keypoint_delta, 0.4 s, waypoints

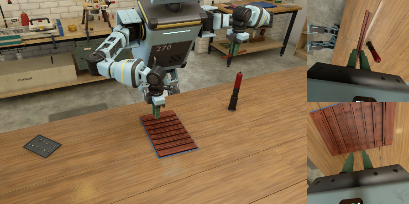R 18 721 940, 1 100 0, 33 0 -94, 25. L 445 550 1273, 0 100 1, 53 1 -85, 11. Base. Camera 1604, 1 57 82, 100 -1 0

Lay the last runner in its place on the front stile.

R500501500500501501500501501 L371502433491499507506499490 B500500500
